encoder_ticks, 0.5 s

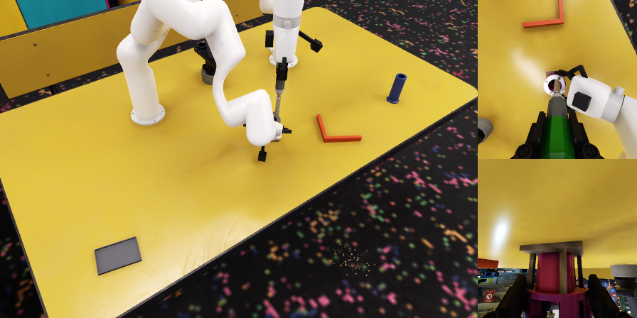R joints 35 33 -19 113 58 78 29, 417 -37 812, -53 59 -60, -74 -67 0, 72. L joints 37 3 6 105 -1 71 96, 425 -12 1037, 1 0 -100, 79 -61 1, 28. Camera 1148 -682 1674, -56 40 -73, 57 82 1
2449,2427,1837,3332,2709,2936,2379,72,2474,2088,2116,3241,2042,2853,3142,28

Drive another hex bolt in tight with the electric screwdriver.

2451,2428,1837,3333,2708,2934,2381,62,2483,2036,2127,3293,2047,2854,3161,0
